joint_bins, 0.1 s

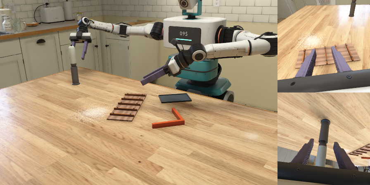R joints 130 97 -113 84 -64 72 135, 475 -535 906, 61 38 -70, -53 85 0, 62. L joints 96 53 -97 105 -66 29 -25, 557 57 895, 40 -77 -50, -89 -46 0, 48. Torso joints 200. Base. Camera 1455 799 1275, -71 -62 -35, -65 76 -3

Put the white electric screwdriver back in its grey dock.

done
